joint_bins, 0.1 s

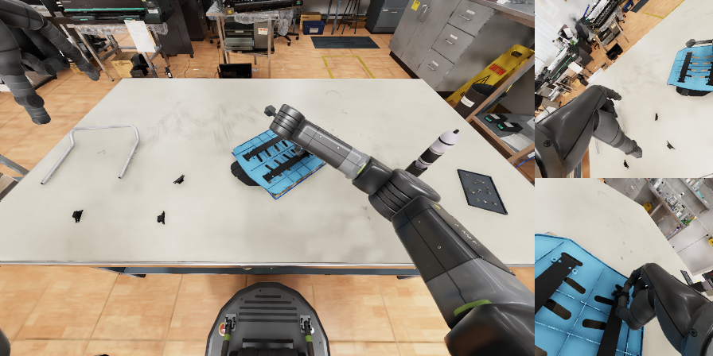R joints 74 14 -65 80 19 -113 97, 610 -129 785, 4 -6 -100, 59 -80 7, 0, tips 18 35 106, 19 54 108, 7 44 66, -10 41 60, -22 40 54. L joints 106 61 -42 115 86 -115 47, 416 304 1112, 0 0 -100, -100 0 0, 72, tips 15 12 123, 15 -105 124, 6 -44 75, -10 -40 66, -21 -39 59. Torso joints 180. Base. Camera 157 2 1252, 59 1 -81, 1 -100 0

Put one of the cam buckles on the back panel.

128 129 128 129 128 128 128 2 128 128 128 128 128 128 128 128 128 128 128 128 128 128 128 128 128 128 128 128 128 128 191 128 128 128 128 128 128 128 128 128 128 128 128 128 128 128 128 128 128 128
